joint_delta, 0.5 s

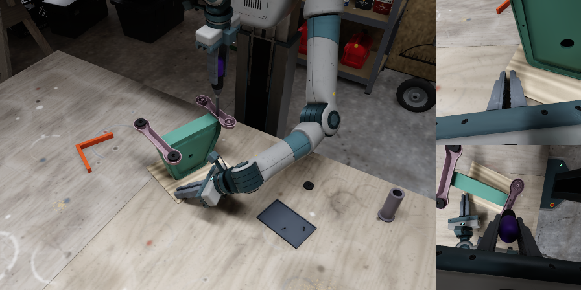R joints 110 -1 -99 95 -66 81 6, 472 124 341, -7 -4 -100, -100 7 6, 33. L joints 30 22 -24 74 -102 73 -70, 668 112 22, 15 -78 -61, -98 -19 -1, 8. Torso joints 753. Base. Camera 1257 616 976, -61 -38 -70, -53 85 0

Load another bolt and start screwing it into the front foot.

R496499500492504504493490 L501494487480480497498501 T498
